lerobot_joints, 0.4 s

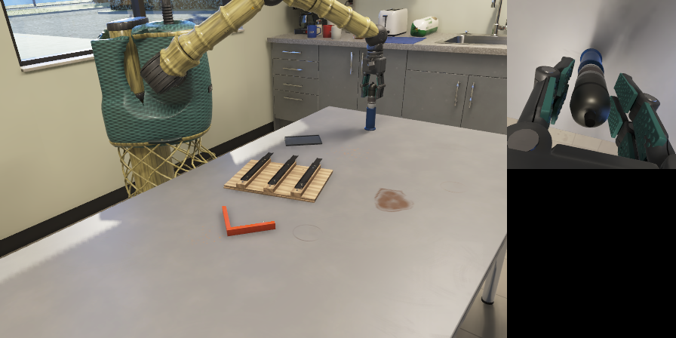R joints 126 -2 25 69 -24 -63 -29, 901 -9 917, -1 -4 -100, -84 54 -1, 50. Torso joints 522. Base. Camera 678 -1735 1374, -16 89 -42, 99 15 -6
{"j1.pos": 126.1, "j2.pos": -1.6, "j3.pos": 25.2, "j4.pos": 69.1, "j5.pos": -24.0, "j6.pos": -62.8, "j7.pos": -28.7, "grip.pos": 44, "t1.pos": 521.8, "forward.pos": 0.0, "left.pos": 0.0, "turn_left.pos": 0.0}

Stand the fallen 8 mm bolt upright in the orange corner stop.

{"j1.pos": 128.7, "j2.pos": -1.4, "j3.pos": 25.8, "j4.pos": 68.1, "j5.pos": -23.0, "j6.pos": -66.2, "j7.pos": -29.4, "grip.pos": 50, "t1.pos": 521.8, "forward.pos": 0.0, "left.pos": 0.0, "turn_left.pos": 0.0}
